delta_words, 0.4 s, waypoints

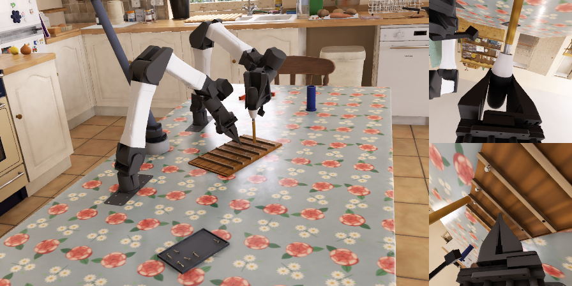R 46 594 1435, 51 86 4, -86 51 -8, 0. L 93 447 1388, -44 16 -88, 90 0 -44, 36. Camera 1389, -3 38 92, 100 7 0

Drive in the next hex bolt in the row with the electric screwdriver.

R left 2 down 3 near 1 tipaway 0 L left 1 down 2 near 1 close 3
